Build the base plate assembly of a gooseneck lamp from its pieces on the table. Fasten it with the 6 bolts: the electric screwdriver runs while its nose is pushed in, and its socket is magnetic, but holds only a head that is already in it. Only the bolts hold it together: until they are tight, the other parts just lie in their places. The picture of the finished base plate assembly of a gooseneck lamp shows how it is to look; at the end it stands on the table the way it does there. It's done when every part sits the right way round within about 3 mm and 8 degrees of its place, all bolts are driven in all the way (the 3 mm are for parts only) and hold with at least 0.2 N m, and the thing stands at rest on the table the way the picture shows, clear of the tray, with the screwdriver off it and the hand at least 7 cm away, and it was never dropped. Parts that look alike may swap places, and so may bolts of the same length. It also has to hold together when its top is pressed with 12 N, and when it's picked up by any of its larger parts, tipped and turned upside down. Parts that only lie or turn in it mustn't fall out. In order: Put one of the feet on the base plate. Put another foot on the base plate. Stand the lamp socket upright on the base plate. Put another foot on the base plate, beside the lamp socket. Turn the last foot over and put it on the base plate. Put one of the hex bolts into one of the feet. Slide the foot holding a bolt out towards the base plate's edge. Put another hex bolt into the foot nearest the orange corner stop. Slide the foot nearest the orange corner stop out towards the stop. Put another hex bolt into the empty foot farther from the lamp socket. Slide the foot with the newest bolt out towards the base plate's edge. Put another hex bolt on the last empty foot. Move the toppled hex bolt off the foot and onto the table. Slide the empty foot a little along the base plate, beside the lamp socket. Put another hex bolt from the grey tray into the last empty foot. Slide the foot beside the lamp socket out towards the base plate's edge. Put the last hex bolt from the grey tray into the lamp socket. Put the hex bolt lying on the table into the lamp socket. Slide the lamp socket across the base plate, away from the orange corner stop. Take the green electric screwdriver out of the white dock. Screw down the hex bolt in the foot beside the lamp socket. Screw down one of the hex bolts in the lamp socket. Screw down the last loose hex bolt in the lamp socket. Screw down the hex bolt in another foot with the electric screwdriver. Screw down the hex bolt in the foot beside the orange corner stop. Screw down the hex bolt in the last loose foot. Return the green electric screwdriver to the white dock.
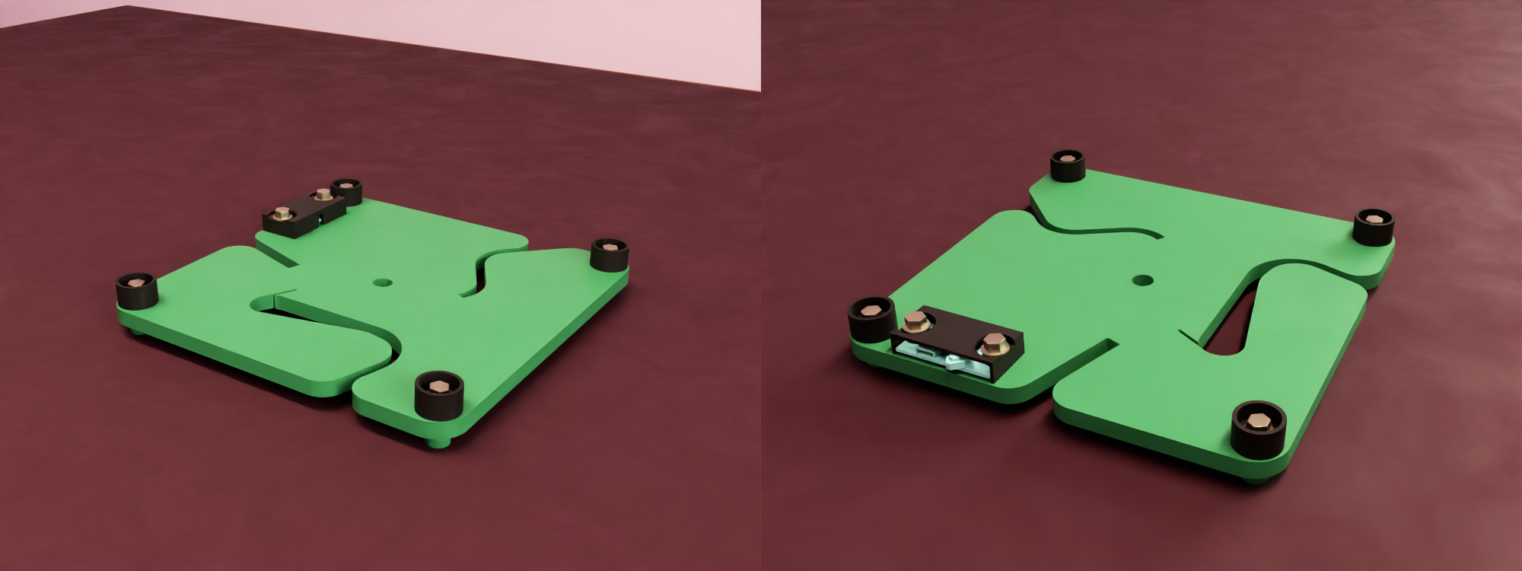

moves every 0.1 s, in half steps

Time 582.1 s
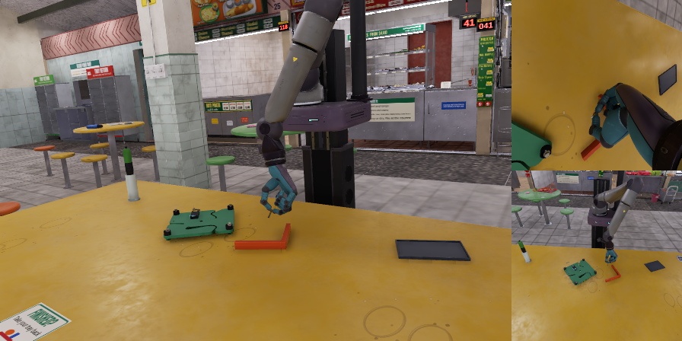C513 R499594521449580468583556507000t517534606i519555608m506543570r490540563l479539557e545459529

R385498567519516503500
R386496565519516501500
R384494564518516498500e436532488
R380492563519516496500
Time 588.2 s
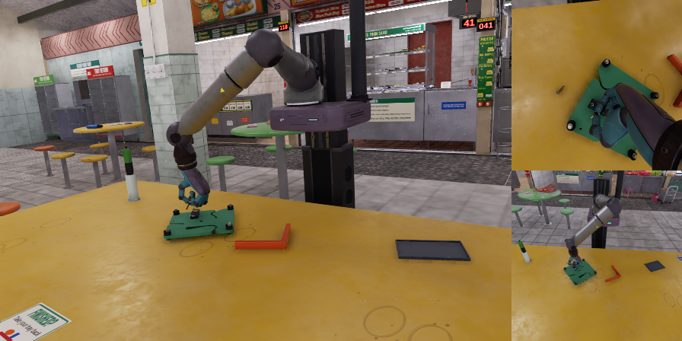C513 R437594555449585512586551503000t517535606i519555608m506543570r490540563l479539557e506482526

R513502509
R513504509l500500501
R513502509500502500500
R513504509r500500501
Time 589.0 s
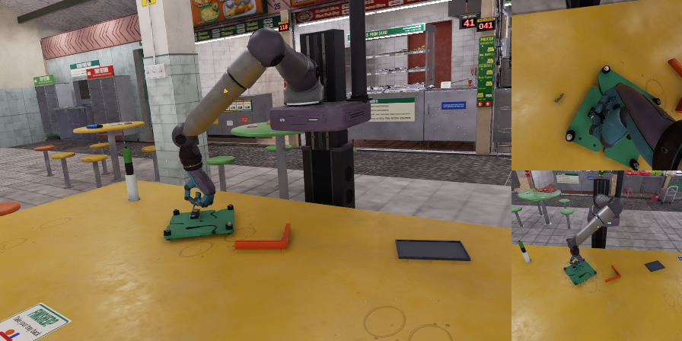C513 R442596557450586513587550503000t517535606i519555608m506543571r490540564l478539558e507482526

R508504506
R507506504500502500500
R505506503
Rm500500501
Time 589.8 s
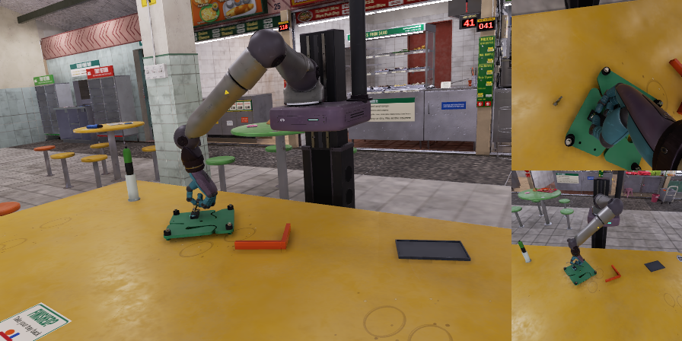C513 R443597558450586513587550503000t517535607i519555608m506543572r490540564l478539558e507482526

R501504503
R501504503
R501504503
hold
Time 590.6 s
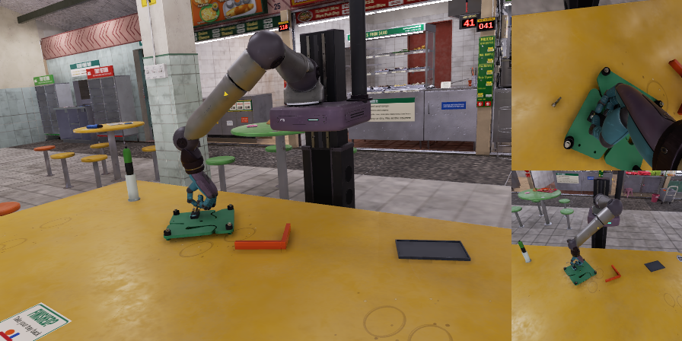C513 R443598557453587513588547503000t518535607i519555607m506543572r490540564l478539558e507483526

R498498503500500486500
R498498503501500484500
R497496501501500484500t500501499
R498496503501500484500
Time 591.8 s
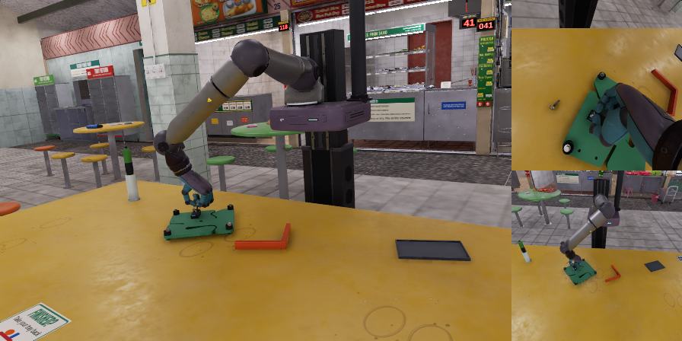C513 R443598558476596514597524503000t518537606i519556608m506543573r490540565l478539559e496487530

R502500501499500504500
R503500502
hold
hold
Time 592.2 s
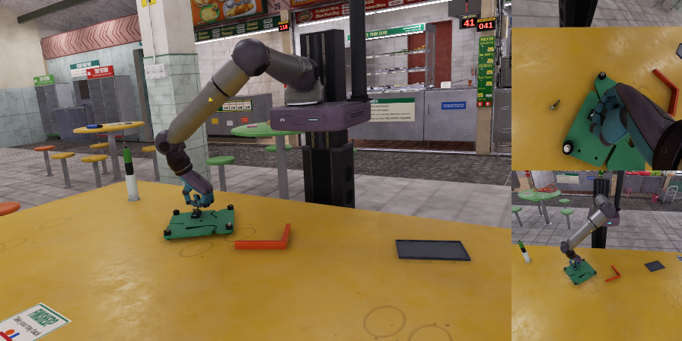C513 R443598558473595514596527503000t518538606i519556608m506543574r490540566l478539559e496487530

hold
hold
hold
hold
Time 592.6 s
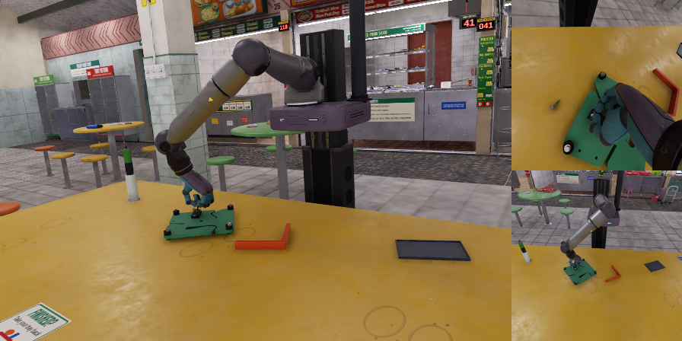C513 R443598558473595514596527503000t518538606i519556608m506543574r490540566l478539559e496487530

R499498502501500496500
R499498502500500493500
R498498503501500488500i499500500
R498500503501500488500
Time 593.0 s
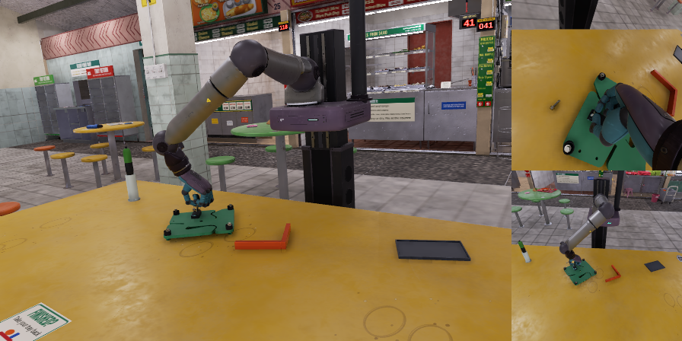C513 R443598558477596515597523503000t518538606i519556608m506543574r490540566l478539559e495487531

R499500502501500488500
R501500503501500488500
R499500502501500488500
R498498503501500488500
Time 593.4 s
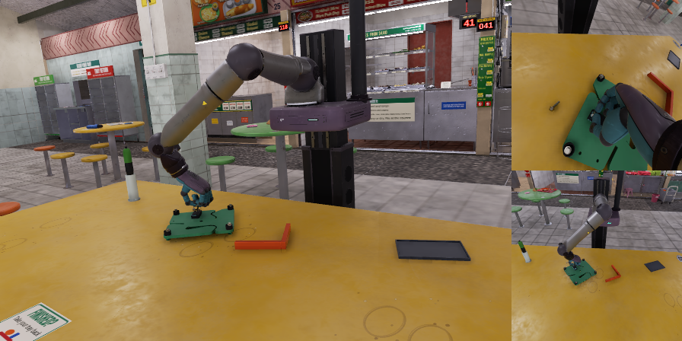C513 R443598558483597515599516503000t518538606i519556608m506543574r490540566l478539559e492489532

R494498501501500488500
R496500502501500488500
R496500499501500488500
R497500501501500488500
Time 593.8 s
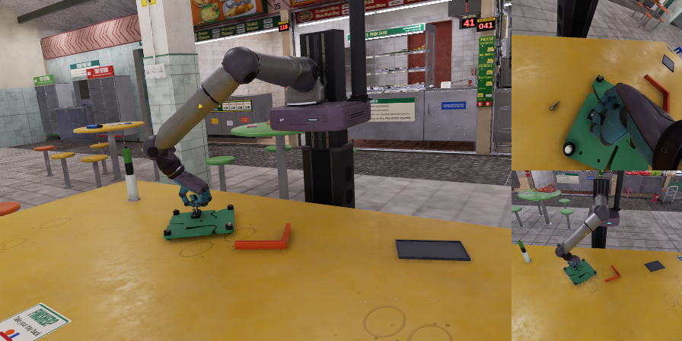C513 R442598558490598516599510504000t518538606i519556608m506543574r490540566l478539559e489491534

R497500501499500487500
R497500501500500490500
R499500502500500493500
hold
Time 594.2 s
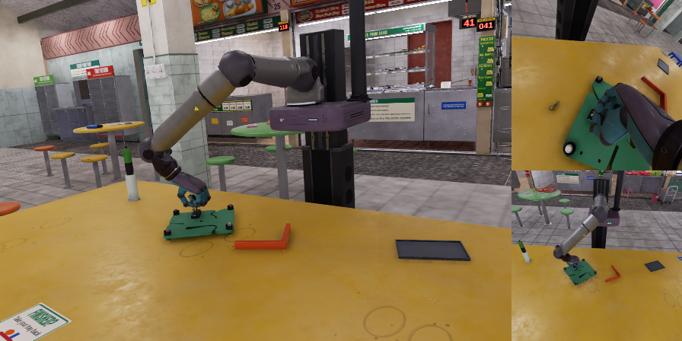C513 R442598558495599516600504504000t518538606i519556608m506543574r490540566l478539559e486493536

hold
hold
hold
hold
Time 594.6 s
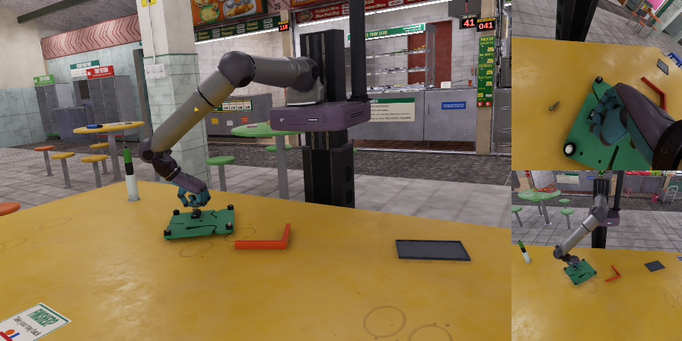C513 R442598558496599516600504504000t518538606i519556608m506543574r490540566l478539559e486494536

hold
R502498501
hold
hold
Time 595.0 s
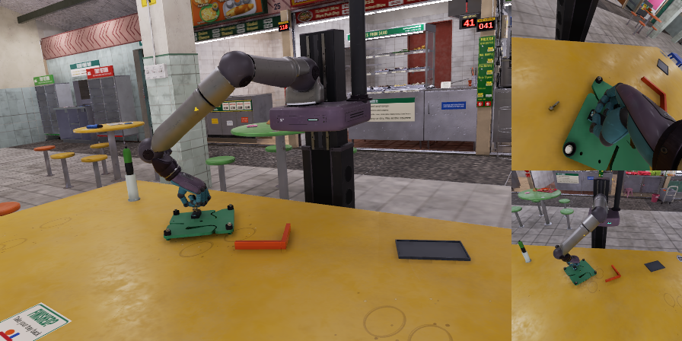C513 R442598558495599516600504504000t518538606i519556608m506543574r490540566l478539559e486493536

hold
hold
R502500501499500497500
R499500502500500493500
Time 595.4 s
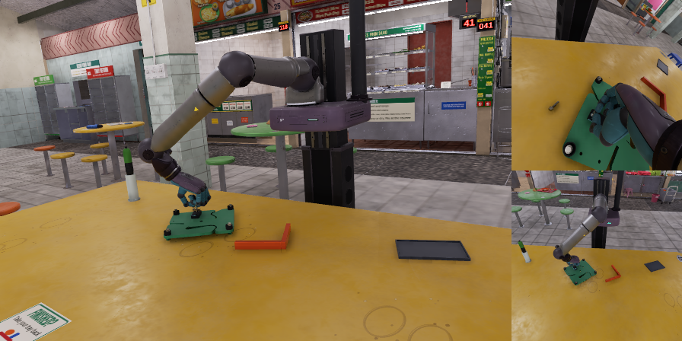C513 R442598558496599516600503504000t518538606i519556608m506543574r490540566l478539559e486493536

R497502501501500488500
R496502499500500486500
R496504502499500487500
R499504502
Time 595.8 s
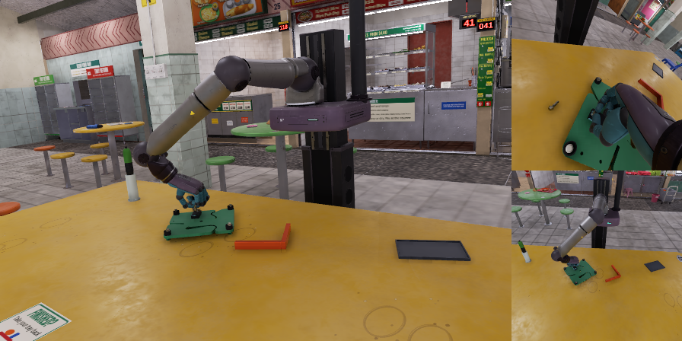C513 R442599557503599516600496504000t518538606i519556608m506543574r490540566l478539559e483496538

R501504503t500492500i499507500
R500502500t499485500i498516500
Rt499487501
Rt499491502
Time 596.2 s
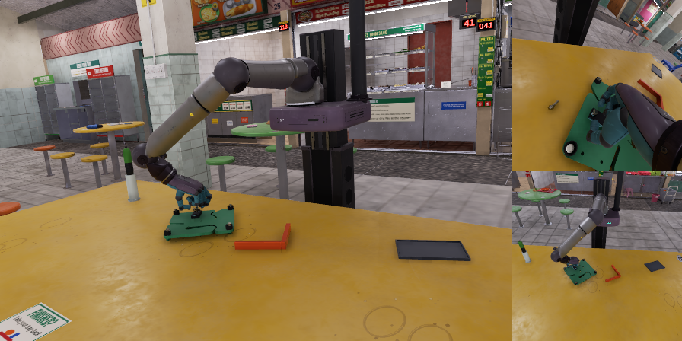C513 R442599557504599515600495504018t517524607i517571608m506543574r490540566l478539559e482497539

R502500501t500496500
Rt500498499
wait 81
R502492501
R502480501
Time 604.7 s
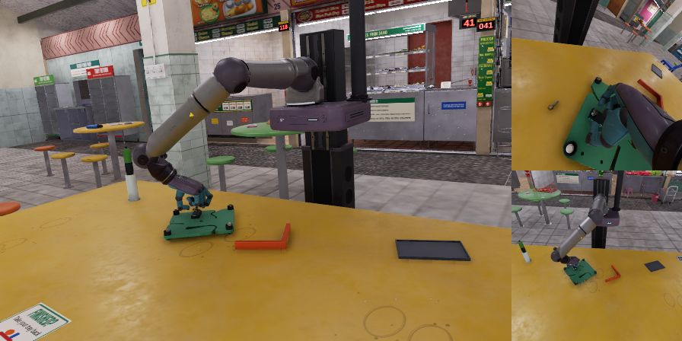C513 R442599557504599515600495504021t517522606i517572608m506543574r490540566l478539559e482497539

R502464501
R502450501
R501446503
R501450503501500498500
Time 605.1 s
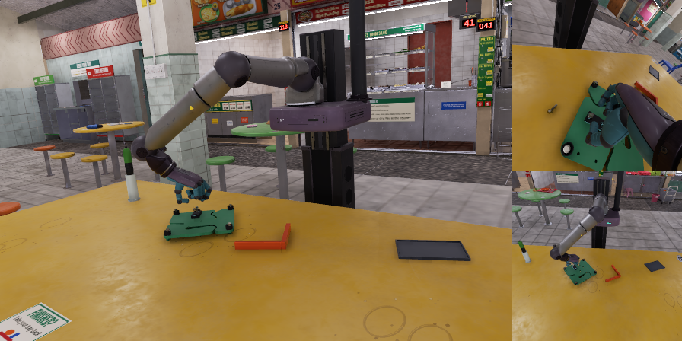C513 R442592557504599515600496504021t517522606i517572608m506543574r490540566l478539559e483492538

R503464502
R503478502
hold
hold
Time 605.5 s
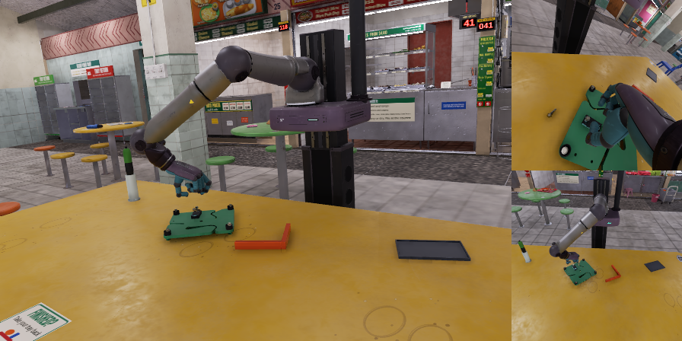C513 R442588558505599516600495504021t517522606i517572608m506543574r490540566l478539559e484490538

hold
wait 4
B500499500
B499493503
B498482507
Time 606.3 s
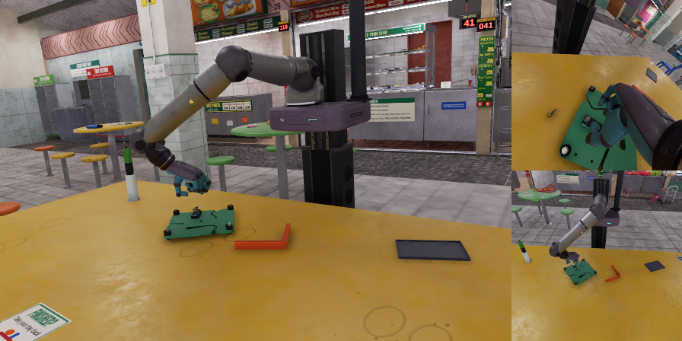C513 R442588558504599516600495504021t517522606i517572608m506543574r490540566l478539559e484490538

B497470512
B497459516
B496450519
B496444522
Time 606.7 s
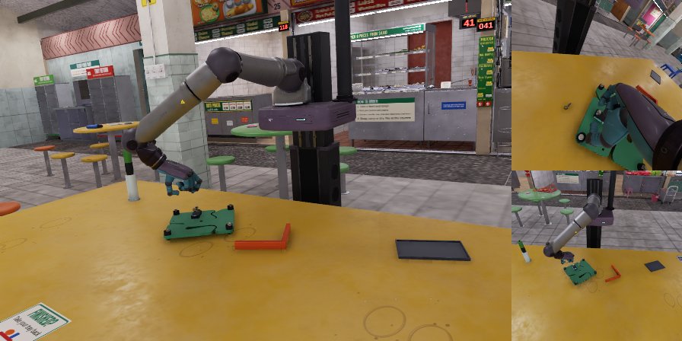C513 R432588564504599516600495508021t517522606i517572608m506543574r490540566l478539559e475490546

B495439524
B495435525
B495434525
B495435525
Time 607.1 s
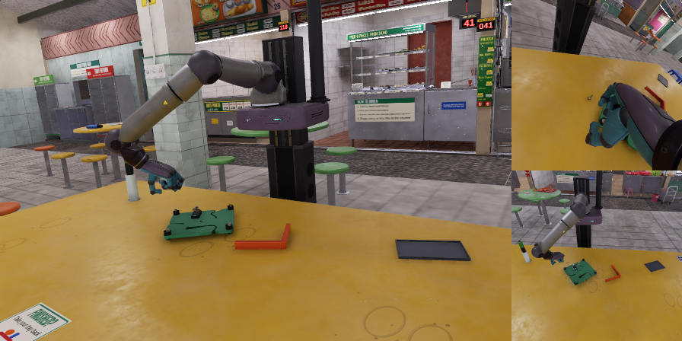C513 R415588574503599516599495516021t517522606i517572608m506543574r490540566l478539559e459490559

B495438525
B496443523
B496450520
B497459516
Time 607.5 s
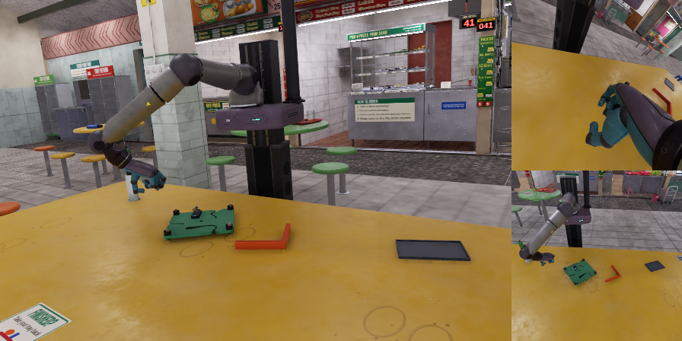C513 R399588581502599516597495523021t517522606i517572608m506543574r490540566l478539559e444490570

B497468512
B498479508
B499490504
hold
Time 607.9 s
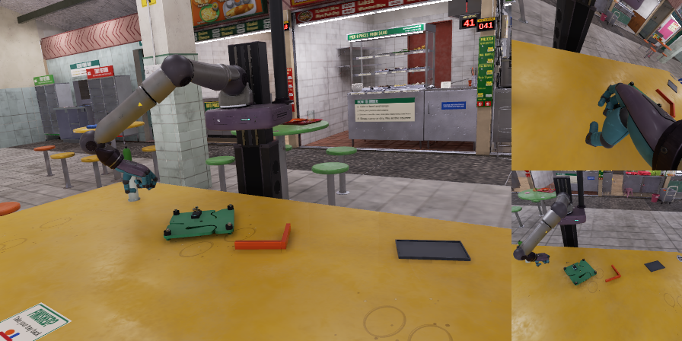C513 R393588584501599516597494525021t517522606i517572608m506543574r490540566l478539559e438490573

hold
hold
hold
hold
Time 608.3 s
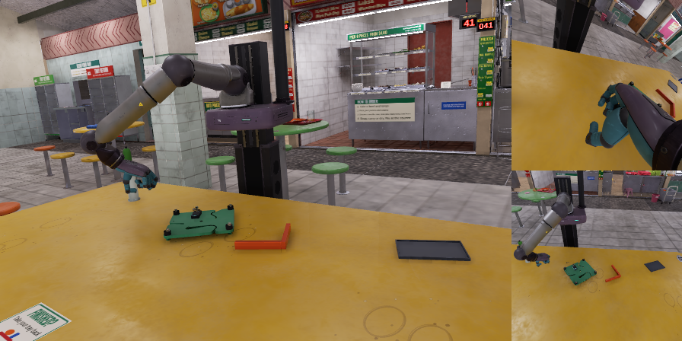C513 R393588584501599517597495525021t517522606i517572608m506543574r490540566l478539559e438490573

hold
hold
hold
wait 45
R502488501
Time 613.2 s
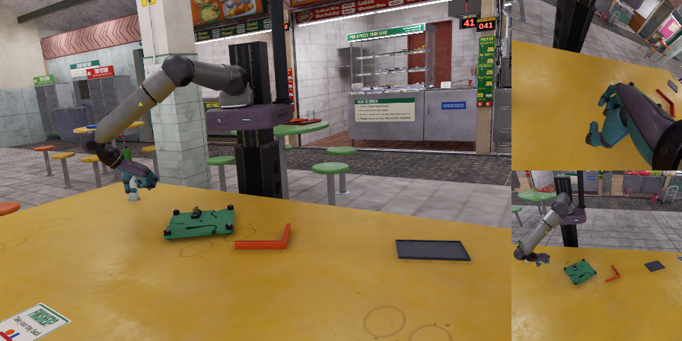C513 R393588584501599517597495525021t517522606i517572608m506543574r490540566l478539559e438490573

R500472500t500501500i500498500
R510464500498494499500t500505500i500495500
R524466500497484501500
R542482499496474499500i501495500
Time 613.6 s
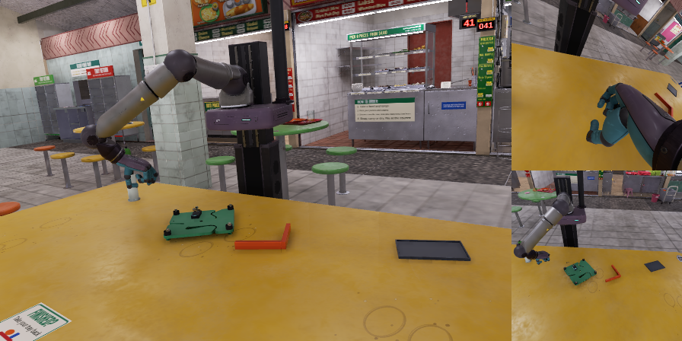C513 R395583583500599516595495530015t517526606i517568608m506543574r490540566l478539559e441486573

R557498495493464500500i501495500
R568514495492458497500t500501500
R573522496492454497500t500502500i500497500
R574526497491454496500t501503500
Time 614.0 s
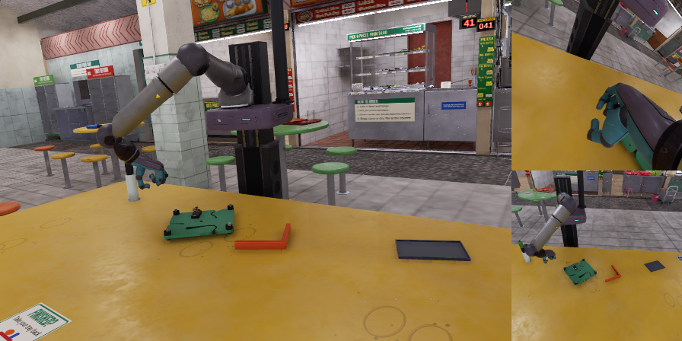C513 R405585582498599511586496551010t517528606i518563608m506543574r490540566l478539559e452483569

R574526497491452496500t501500500
R575526496491452496500t501503499i501495498m500500499r500500499l501500499
R575526493491452496500t500507497i501492496m500500497r500500497l501500497
R575524493492452494500t501509496i502491495m500500497
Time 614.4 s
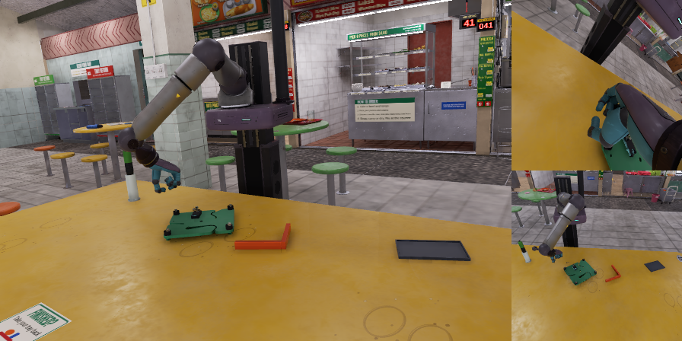C513 R417590581498600505570497572002t518533604i519557605m506543572r490540564l479539558e464481567

R575524496493452493500t499500501i499504501m500500502r500500502l500500501
R574524497493450493500m500500502r500500502
R574524497494450494500t499495503m500500502r500500502
R572522498494452494500t500498501m500501501l500500501
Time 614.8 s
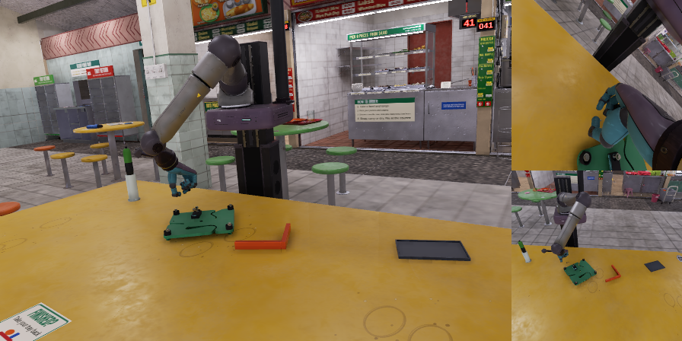C513 R429594580501600501547498588006t517532606i518562607m506543573r490540566l479539559e476479566

R572522498493452493500i500501501
R569522498496456492500m500500501
R564520495496460492500
R554518495497466493500
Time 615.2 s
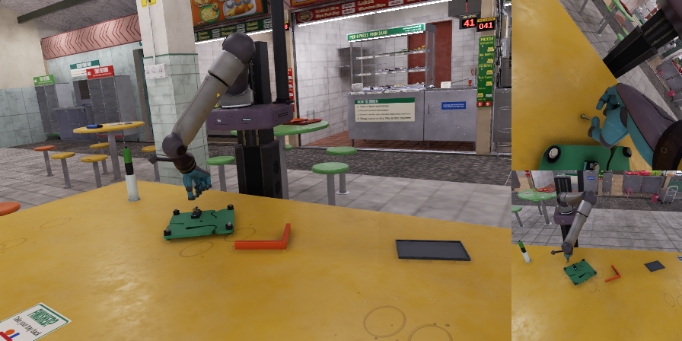C513 R441597579505600499525499597007t517532606i518563608m506543574r490540566l479539560e487478567

R541512496498474496500
R524508500498482496500
R513504502
hold
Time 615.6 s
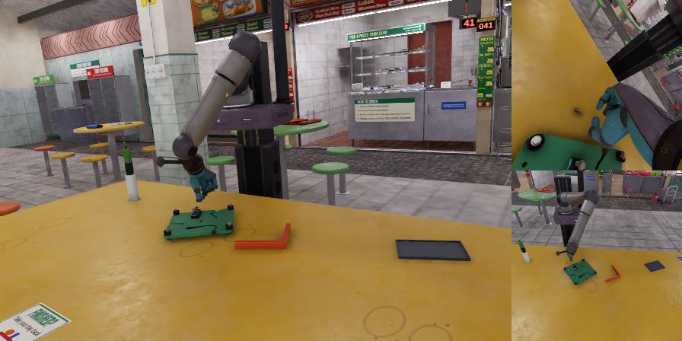C513 R445599578507600499515500599007t517532606i518563608m506543574r490540566l479539560e492478568

R501500503500500500500
hold
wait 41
R497500501499500494500
R494500501500500490500
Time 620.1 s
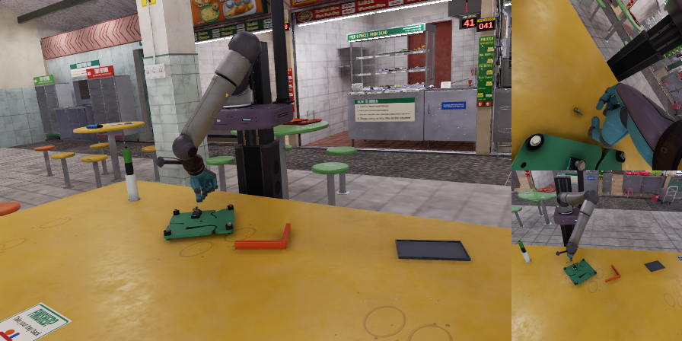C513 R445599578508600499515500599007t517532606i518563608m506543574r490540566l479539560e492478568

R491502503498500482500
R488502504498500474500
R485504504498500467500
R482504505498500460500
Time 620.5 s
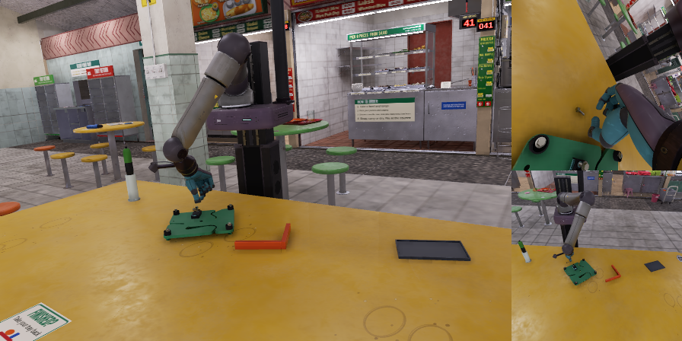C513 R444599578522598498515498599007t517532606i518563608m506543574r490540566l479539560e484478567

R482506505497500454500
R482506505495502453500
R483508503496502452500
R485508504496502452500
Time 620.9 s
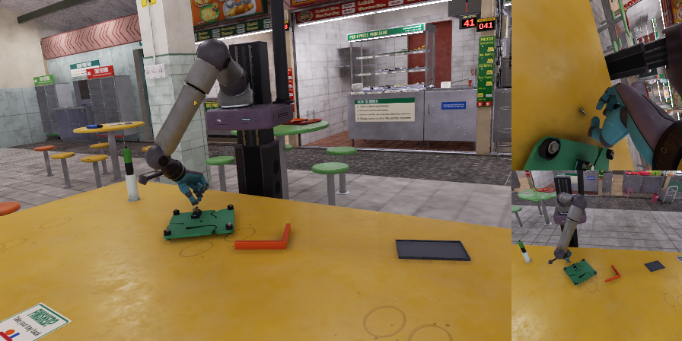C513 R442600579546589497515496599007t517532606i518563608m506543574r490540566l479539560e468481566

R482508505498502453500
R481508507498502453500
R479508505497502454500
R482510505497504454500
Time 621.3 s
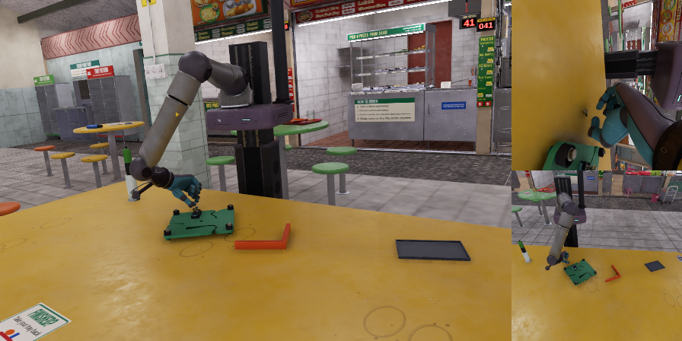C513 R440601579567574495514493599007t517532606i518563608m506543574r490540566l479539560e453489568

R485510504496504459500
R488510504497502462500
R491516503497502472500
R494524501
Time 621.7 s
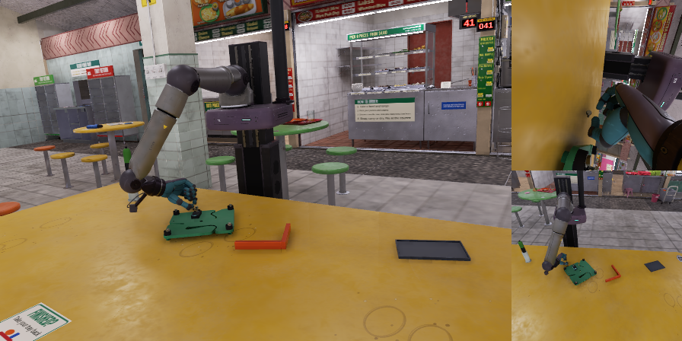C513 R439603579581559494514491599007t517532606i518563608m506543574r490540566l479539560e442498571

R497522501498502492500
hold
hold
R501502503500500500500
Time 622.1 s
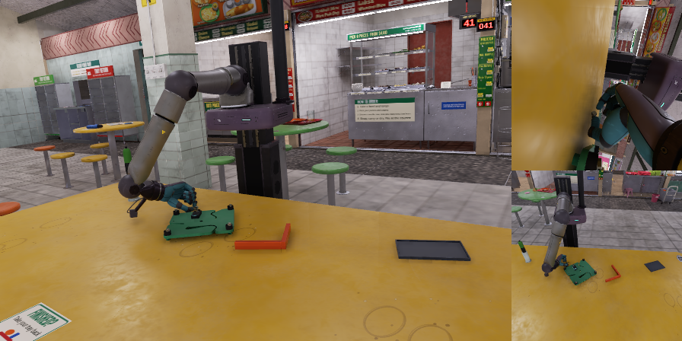C513 R438605579582557493515492599007t517532606i518563608m506543574r490540566l479539560e440502572

R501500503
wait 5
R501500503
R501502503
hold
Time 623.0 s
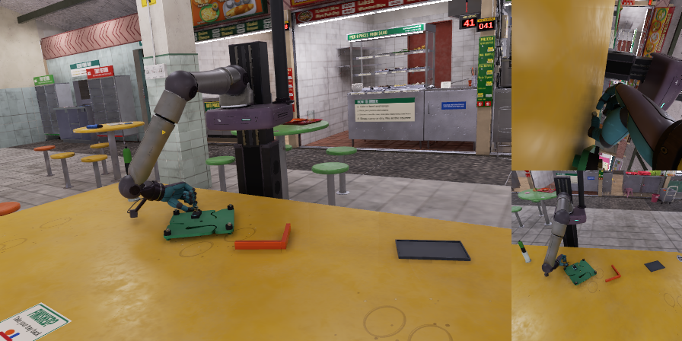C513 R438605579582557493514491599007t517532606i518563608m506543574r490540566l479539560e440502572

R502502501
R502502501
R501502503
R501502503
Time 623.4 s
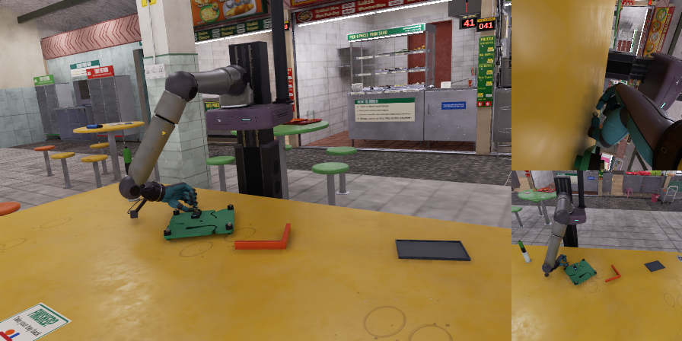C513 R439606579582557493514491599007t517532606i518563608m506543574r490540566l479539560e440502572

R501502503
R501504503
hold
R501498503
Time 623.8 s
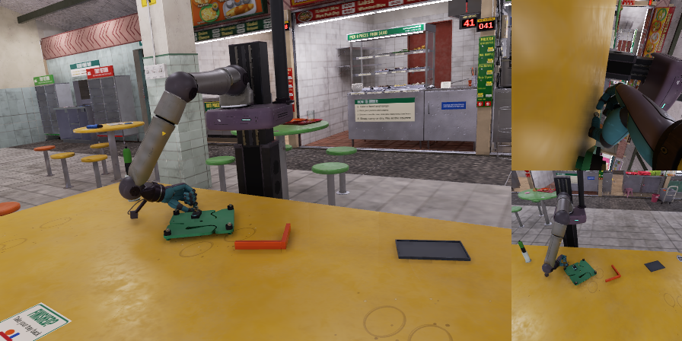C513 R438606580582557493514491599007t517532606i518563608m506543574r490540566l479539560e440503572

hold
hold
hold
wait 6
R499502502t500505500i500495500
